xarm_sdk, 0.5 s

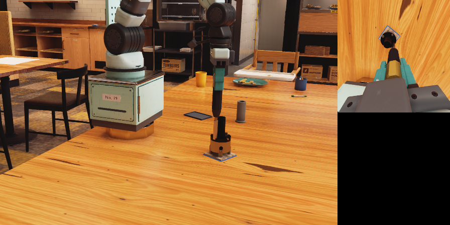R 391 -119 251, 0 0 -100, 39 -92 0, 30. Camera 705 -1314 498, -36 89 -27, 93 38 1
arm.set_servo_cartesian([390.7, -118.8, 251.4, -179.8, 0.0, 22.7])
arm.set_gripper_position(275)

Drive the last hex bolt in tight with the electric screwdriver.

arm.set_servo_cartesian([413.2, -120.3, 272.2, -179.9, -0.1, 22.6])
arm.set_gripper_position(0)
